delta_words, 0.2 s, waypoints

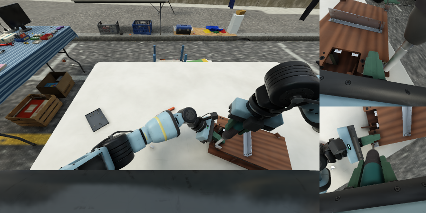R 262 362 187, -1 100 4, 92 2 -40, 32. L 287 515 205, 82 45 -37, -41 0 -91, 0. Base. Camera 610, 0 78 62, 100 0 0

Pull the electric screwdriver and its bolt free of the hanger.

R right 1 up 1 tipaway 0 close 32 L left 2 down 10 tipleft 1 open 1 B500500500
